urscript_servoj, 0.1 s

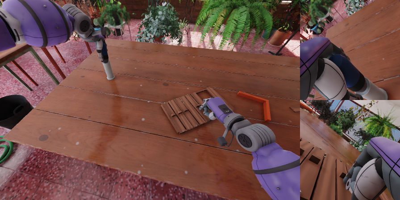R joints 37 40 -23 110 38 -27 1, 550 -147 27, 48 27 -84, 73 42 54, 0, tips 21 44 81, 17 47 124, 7 44 74, -10 40 66. L joints 129 49 -110 64 77 -49 40, 693 387 147, 1 2 -100, -96 -26 -2, 52, tips 15 -13 124, 21 -80 125, 4 -80 125, -12 -81 122. Torso joints 361. Base. Head 13 50. Camera 181 17 476, 63 14 -77, 22 -97 0
servoj([0.6504, 0.6987, -0.3987, 1.9205, 0.6635, -0.4685, 0.0234]) # right
rq_move(255) # right
set_thumb([0.021, 0.044, 0.081]) # right
set_index([0.017, 0.047, 0.124]) # right
set_middle([0.007, 0.044, 0.074]) # right
set_ring([-0.010, 0.040, 0.066]) # right
servoj([2.2597, 0.8499, -1.9221, 1.1230, 1.3385, -0.8519, 0.6953]) # left
rq_move(116) # left
set_thumb([0.015, -0.013, 0.124]) # left
set_index([0.021, -0.080, 0.125]) # left
set_middle([0.004, -0.080, 0.125]) # left
set_ring([-0.012, -0.081, 0.122]) # left
set_torso([0.361])
set_base([0.000, 0.000, 0.0000])
set_head([0.2252, 0.8740])

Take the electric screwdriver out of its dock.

set_index([0.017, 0.048, 0.125]) # right
servoj([2.2464, 0.8475, -1.9213, 1.1174, 1.3325, -0.8405, 0.6998]) # left
rq_move(117) # left
set_index([0.021, -0.081, 0.125]) # left
set_head([0.2226, 0.8740])
